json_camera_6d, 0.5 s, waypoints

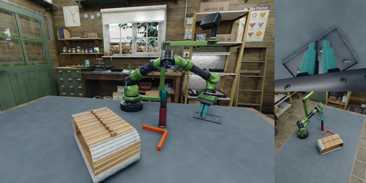R 400 139 774, -21 97 12, -56 -22 80, 13. Camera 366, 0 -97 -26
{"arm": {"position": [0.400, 0.139, 0.774], "rotation": [-0.800, -0.103, -0.591, -0.561, -0.218, 0.798], "gripper": 0.013}}

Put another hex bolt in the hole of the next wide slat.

{"arm": {"position": [0.400, 0.152, 0.777], "rotation": [-0.801, -0.100, -0.590, -0.561, -0.221, 0.798], "gripper": 0.013}}
